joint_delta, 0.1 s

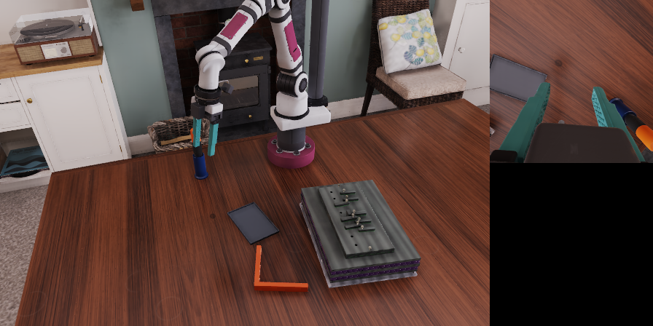R joints 54 11 104 -23 64 -11, 213 -332 1004, 3 -18 -98, -84 -53 7, 49. Camera 1127 -416 1604, -79 17 -59, 25 97 -5

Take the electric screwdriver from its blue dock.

R583471538524494416502
